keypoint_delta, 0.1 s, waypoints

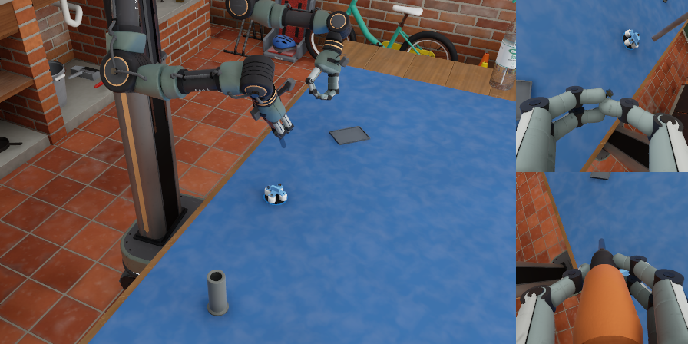R 52 687 1081, 20 84 51, 67 26 -70, 21, tips 0 -20 145, 12 20 146, -12 17 146. L 192 758 1344, -27 76 -60, -83 -50 -26, 0, tips 0 5 129, 12 -5 130, -12 -4 130. Base. Camera 924, 1 61 79, 100 -1 0

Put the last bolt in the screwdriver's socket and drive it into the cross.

R553456577514496500494489521t500523489i500478491m500484494 L500500500496498499504502501t500498500i500503499m500501499 B500500500
